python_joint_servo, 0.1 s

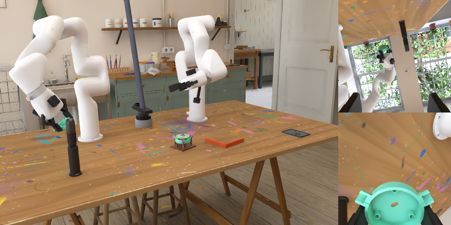R joints 0 -16 -49 139 11 76 96, 300 -499 172, 0 53 -85, -56 70 44, 70. L joints -4 -15 23 149 97 72 35, 378 5 273, 1 -97 -23, 98 -4 20, 86. Camera 1656 -730 516, -85 46 -24, 48 88 -3
right.servo_j([0.001, -0.275, -0.848, 2.421, 0.187, 1.322, 1.675])
right.gripper.move(0.070)
left.servo_j([-0.077, -0.269, 0.403, 2.595, 1.696, 1.255, 0.619])
left.gripper.move(0.086)

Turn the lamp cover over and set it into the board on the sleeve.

right.servo_j([0.032, -0.285, -0.807, 2.431, 0.316, 1.398, 1.776])
right.gripper.move(0.060)
left.servo_j([-0.069, -0.241, 0.353, 2.637, 1.797, 1.411, 0.642])
